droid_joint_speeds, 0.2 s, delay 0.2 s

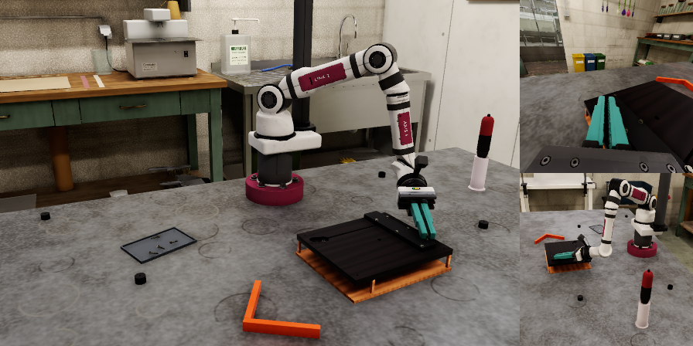R joints -42 61 107 -133 84 -34, 481 139 74, 86 -43 -27, -45 -89 -2, 6. Camera 1182 -538 537, -87 36 -34, 38 92 0

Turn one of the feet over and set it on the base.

[0.00, -0.02, 0.01, 0.00, 0.00, -0.01, 0.74]
